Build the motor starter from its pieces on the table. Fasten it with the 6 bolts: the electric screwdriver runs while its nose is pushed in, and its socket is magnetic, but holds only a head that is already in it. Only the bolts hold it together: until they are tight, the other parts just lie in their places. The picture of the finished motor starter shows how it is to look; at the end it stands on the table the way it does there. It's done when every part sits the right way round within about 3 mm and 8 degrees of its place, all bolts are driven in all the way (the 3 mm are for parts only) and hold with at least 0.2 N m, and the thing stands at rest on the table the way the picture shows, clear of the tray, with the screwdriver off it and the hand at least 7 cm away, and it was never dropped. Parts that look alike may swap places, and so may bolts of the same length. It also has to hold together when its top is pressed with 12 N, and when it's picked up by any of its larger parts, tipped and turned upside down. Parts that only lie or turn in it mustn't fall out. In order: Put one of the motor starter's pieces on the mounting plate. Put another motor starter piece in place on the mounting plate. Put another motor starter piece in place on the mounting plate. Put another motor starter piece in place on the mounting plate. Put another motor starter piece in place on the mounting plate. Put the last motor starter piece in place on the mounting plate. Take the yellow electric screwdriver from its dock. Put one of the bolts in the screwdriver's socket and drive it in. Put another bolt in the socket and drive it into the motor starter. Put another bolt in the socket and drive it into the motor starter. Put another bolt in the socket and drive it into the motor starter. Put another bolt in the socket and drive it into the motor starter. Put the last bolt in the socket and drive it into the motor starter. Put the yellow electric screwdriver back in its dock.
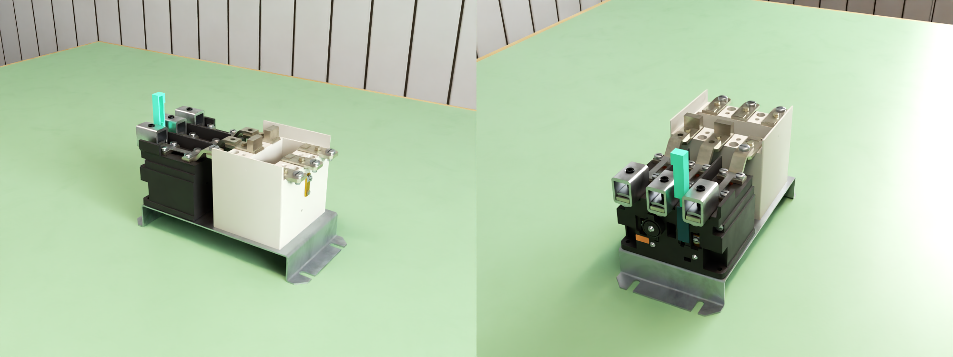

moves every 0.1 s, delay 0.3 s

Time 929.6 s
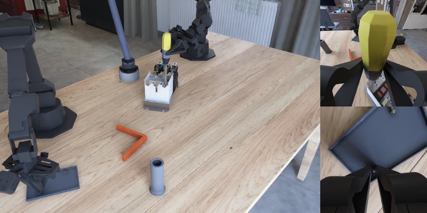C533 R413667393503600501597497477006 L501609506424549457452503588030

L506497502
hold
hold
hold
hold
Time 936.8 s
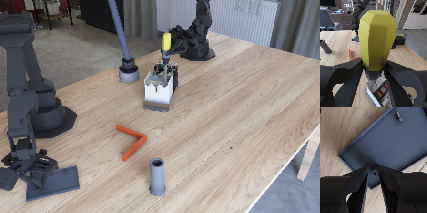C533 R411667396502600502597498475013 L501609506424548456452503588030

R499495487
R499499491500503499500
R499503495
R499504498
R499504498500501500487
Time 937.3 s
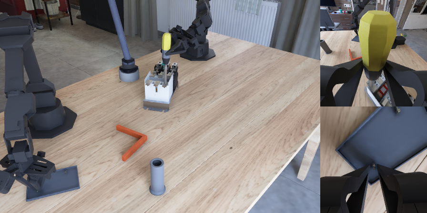C533 R410666393503600502596498473013 L501609506424548456452503588030

hold
hold
hold
hold
hold
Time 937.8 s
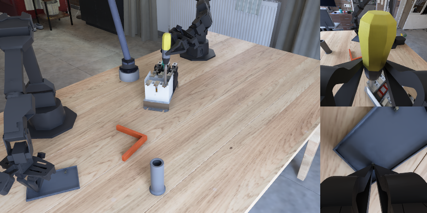C533 R410667393504600502596497472002 L501609506424548456452503588030

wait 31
R497502499
R498490496497501500500
R500478494495500499500
R507470495495500498500
R518463496495499496500
R535463498496498494500
R549468502497498492500
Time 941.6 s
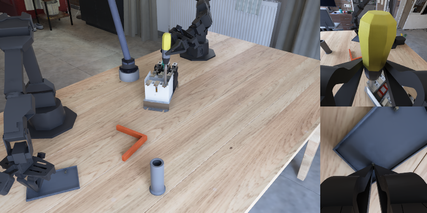C533 R410667393504600502596497472002 L501609506424548456452503588030

R560478507501498490500
R566486512504498489500
R569488515505498488500
R570491519507499488500
R570491522507499488500
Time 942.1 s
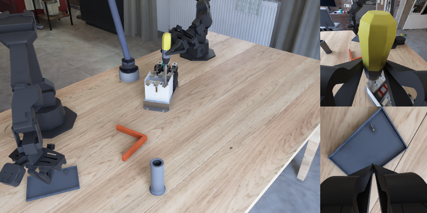C533 R422660395510599504596492473002 L501609506424548456452503588030

R570489526508500488500
R570488529509500487500
R568487530510500487500
R566486532511500487500
R564485534512500488500
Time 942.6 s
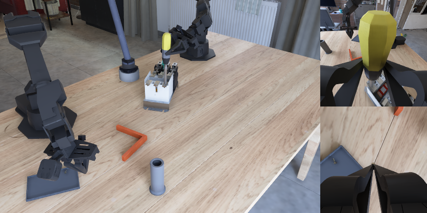C533 R450657404526596515594479472002 L501609506424548456452503588030

R563485537513500488500
R562485540514500489500
R559485543515499489500
R557484546515498490500
R554482548516498490500
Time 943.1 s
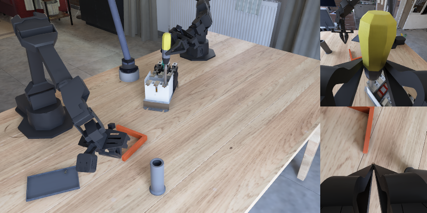C533 R473653418540587529590470467002 L501609506424548456452503588030

R551481549516498490500
R549479551516497491500
R547478554516497491500
R545478556516497492500
R544477557517498492500
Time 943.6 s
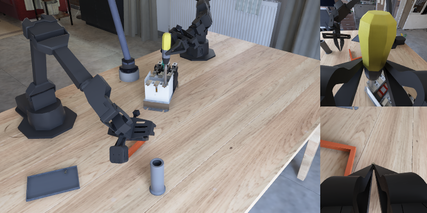C533 R493649436549573547586467462002 L501609506424548456452503588030

R544477557518498493500
R545477556519499493500
R545476557519499494500
R544475557520500494500
R544475557521501495500
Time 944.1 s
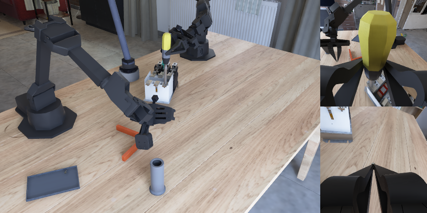C533 R509643457553556564585469457002 L501609506424548456452503588030

R545476556522503496500
R544476554522503497500
R542475550522504498500
R535474542519503498500
R527472533515502498500
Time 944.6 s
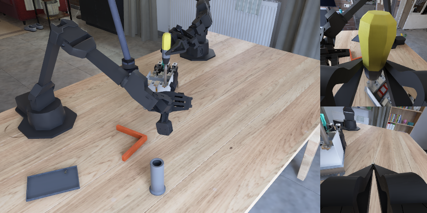C533 R523637476556537574583477449002 L501609506424548456452503588030

R516464521509502496500
R508457512504501494500
R504460505
R502463502
R501471501500501494500
